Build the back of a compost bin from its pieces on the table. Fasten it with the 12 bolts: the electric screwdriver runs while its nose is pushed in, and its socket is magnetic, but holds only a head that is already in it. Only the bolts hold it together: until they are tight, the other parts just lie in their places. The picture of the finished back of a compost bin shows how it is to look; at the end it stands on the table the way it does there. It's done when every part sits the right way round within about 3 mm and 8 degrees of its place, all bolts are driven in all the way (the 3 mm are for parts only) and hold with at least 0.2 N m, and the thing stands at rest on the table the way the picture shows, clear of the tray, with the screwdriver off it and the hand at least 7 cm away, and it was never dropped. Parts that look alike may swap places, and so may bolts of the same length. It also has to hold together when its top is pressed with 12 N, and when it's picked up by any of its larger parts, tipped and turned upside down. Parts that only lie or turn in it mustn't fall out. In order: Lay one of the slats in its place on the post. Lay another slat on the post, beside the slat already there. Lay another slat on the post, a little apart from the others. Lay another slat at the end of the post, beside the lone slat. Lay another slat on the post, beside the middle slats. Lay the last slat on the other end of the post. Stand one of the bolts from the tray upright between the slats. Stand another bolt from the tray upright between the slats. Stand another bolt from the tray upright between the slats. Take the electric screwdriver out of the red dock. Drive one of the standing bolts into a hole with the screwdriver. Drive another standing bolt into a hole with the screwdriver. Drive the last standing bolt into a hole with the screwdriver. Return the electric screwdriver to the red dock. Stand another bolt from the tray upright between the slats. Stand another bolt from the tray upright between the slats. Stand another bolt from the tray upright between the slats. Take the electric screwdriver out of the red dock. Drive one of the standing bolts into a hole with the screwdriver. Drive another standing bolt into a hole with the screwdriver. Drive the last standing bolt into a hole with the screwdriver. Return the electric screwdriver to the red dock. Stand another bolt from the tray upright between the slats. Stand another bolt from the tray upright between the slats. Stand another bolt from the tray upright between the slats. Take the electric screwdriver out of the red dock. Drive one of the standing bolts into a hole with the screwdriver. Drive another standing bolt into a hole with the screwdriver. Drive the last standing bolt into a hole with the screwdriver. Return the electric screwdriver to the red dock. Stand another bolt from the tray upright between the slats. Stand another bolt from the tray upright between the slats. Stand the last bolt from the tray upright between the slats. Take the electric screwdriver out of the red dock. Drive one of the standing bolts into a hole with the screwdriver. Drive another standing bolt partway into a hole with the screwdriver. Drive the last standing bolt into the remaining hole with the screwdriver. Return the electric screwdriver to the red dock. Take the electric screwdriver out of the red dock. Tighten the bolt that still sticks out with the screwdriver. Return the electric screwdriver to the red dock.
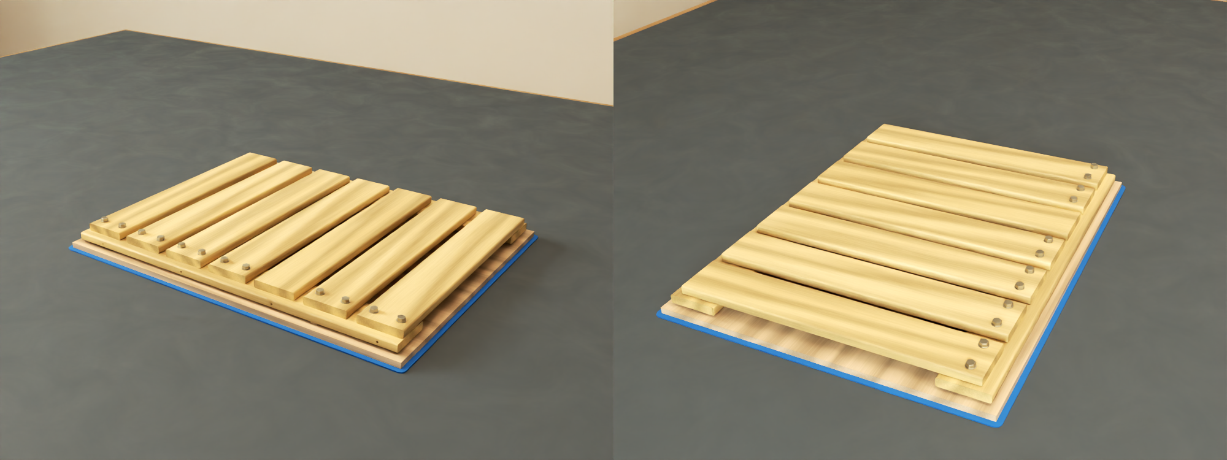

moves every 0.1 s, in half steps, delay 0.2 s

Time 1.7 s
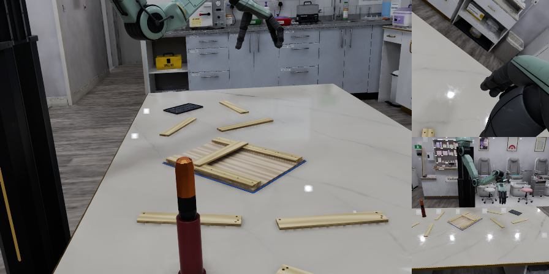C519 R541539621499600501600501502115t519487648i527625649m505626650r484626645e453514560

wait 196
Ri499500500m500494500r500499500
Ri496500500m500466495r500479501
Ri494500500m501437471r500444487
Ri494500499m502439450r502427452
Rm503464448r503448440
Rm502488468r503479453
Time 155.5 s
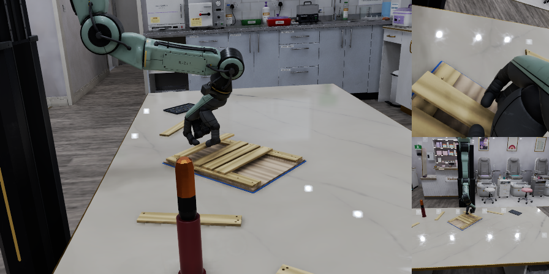C519 R491603535508598482428518567018t523530630i523580630m508555576r487552567e431518524

Rt500507497
hold
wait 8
R504504505497498500500
R506508511496498498500
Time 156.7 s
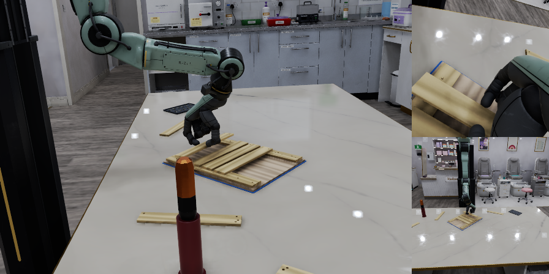C519 R491603535508598482428518567018t522530630i523580630m508555576r487552567e431518524

R507510515495500496500
R505512514495498496500
R503510508
R502506503
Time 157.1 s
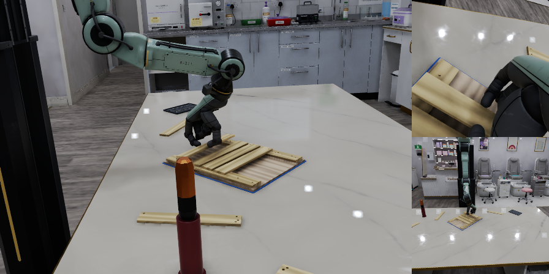C519 R492605538509597479427521565018t522530630i523580630m508555576r487552567e432518525

hold
Rt501507497
R500502500
hold
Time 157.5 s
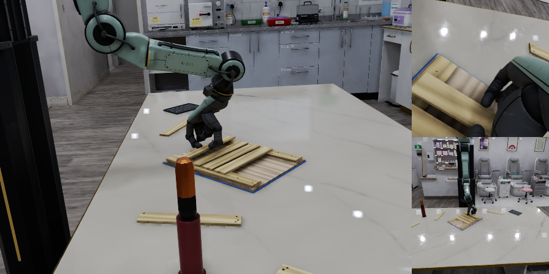C519 R493606538510597478427522565018t522530630i523580630m508555576r487552567e433517525

hold
R501500502t500507497
hold
hold
hold
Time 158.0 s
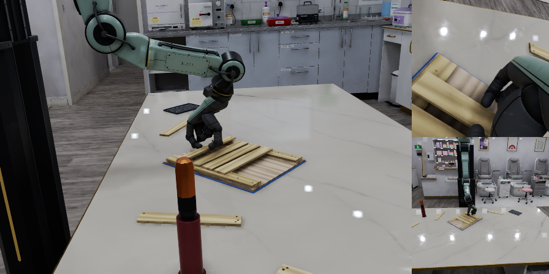C519 R493607539510597478427522565018t523530630i523580630m508555576r487552567e433517525

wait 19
Ri501494498
R499500498500502500500
hold
R500500500
hold
hold
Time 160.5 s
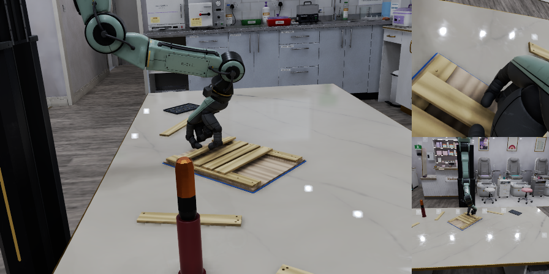C519 R493607538510597478428522565018t523530629i523580630m508555576r487552567e433517525

hold
hold
R498500501
hold
hold
Ri501493497
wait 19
R500502500
R500508500
R500510500e502510499
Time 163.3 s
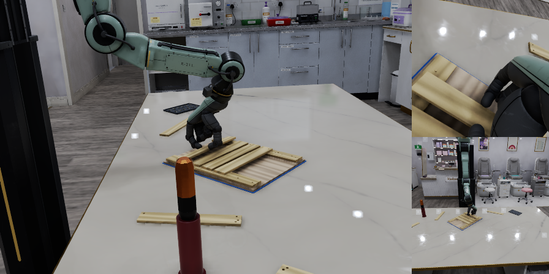C519 R493607539510597478428522565018t523530630i523580630m508555576r487552567e433517525

hold
Rt499507497
hold
hold
